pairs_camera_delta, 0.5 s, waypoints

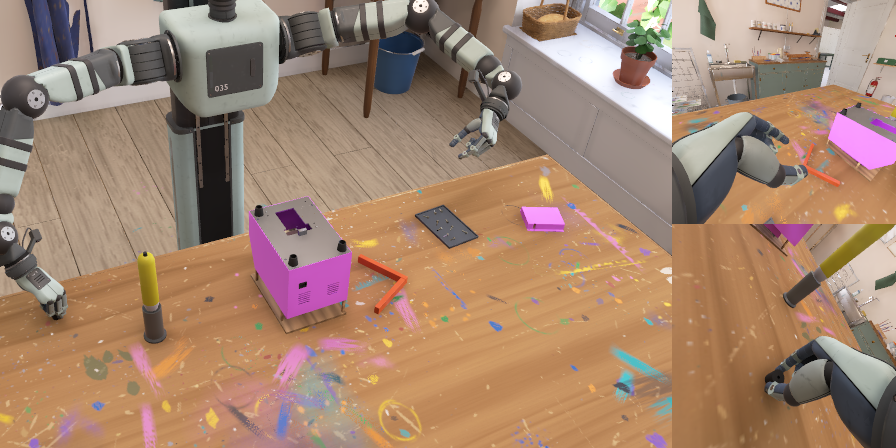R -601 189 1608, -7 77 63, 89 33 -32, 7, tips 13 24 105, 13 51 106, 6 37 56, -8 35 50. L 281 -172 1719, -80 57 19, -27 -62 74, 23, tips 12 -15 105, 13 -64 106, 5 -36 62, -9 -34 55. Base. Camera 1218, 7 -77 -63

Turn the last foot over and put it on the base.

R: position x=+16 y=-34 z=-23 rotation rx=+0.8 ry=+1.0 rz=-1.9 grip=-7 thumb thumb_x=+0 thumb_y=+7 thumb_z=-2 index index_x=+1 index_y=-7 index_z=-2 middle middle_x=+0 middle_y=+0 middle_z=+0 ring ring_x=+0 ring_y=+0 ring_z=+0 | L: position x=-21 y=+5 z=-8 rotation rx=+3.8 ry=-2.9 rz=+0.3 grip=-7 thumb thumb_x=+0 thumb_y=-3 thumb_z=-1 index index_x=+0 index_y=+4 index_z=-1 middle middle_x=+0 middle_y=+0 middle_z=+0 ring ring_x=+0 ring_y=+0 ring_z=+1 | base forward=+0 left=+0 turn_left=+0.0
